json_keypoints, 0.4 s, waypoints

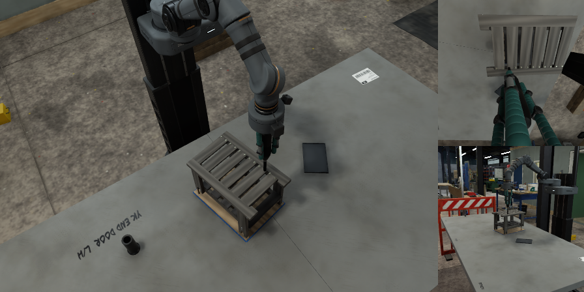R 651 -5 326, 1 0 -100, -60 -80 -1, 37. Base. Camera 1176 -417 1242, -54 26 -80, 53 84 -8
{"arm": {"points": [650.1, -5.8, 446.2, 667.9, 17.5, 326.4, 633.9, -28.2, 326.0]}, "base": [0.0, 0.0, 0.000]}

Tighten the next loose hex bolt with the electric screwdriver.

{"arm": {"points": [662.6, -2.7, 462.1, 675.6, 13.8, 342.3, 651.6, -18.3, 342.0]}, "base": [0.0, -0.2, 0.000]}
